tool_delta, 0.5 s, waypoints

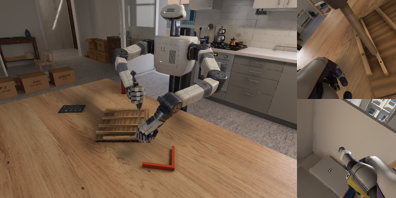R 4 293 696, 78 -23 -58, -63 -23 -75, 0, tips 68 94 79, 22 50 89, 5 45 85, -11 42 81, -29 47 76. L -3 522 640, 0 100 0, 97 0 25, 3, tips 17 -34 107, 19 -60 108, 6 -43 74, -10 -40 66, -21 -39 60. Base. Camera 564, 1 43 90, 100 -1 0

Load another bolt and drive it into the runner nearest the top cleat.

R496498499500499500500t498501502i500498496m500500494r500500495l500500499 L501500499500500500499t500500500i500500500m500500500r500500501l500500500 B500500500
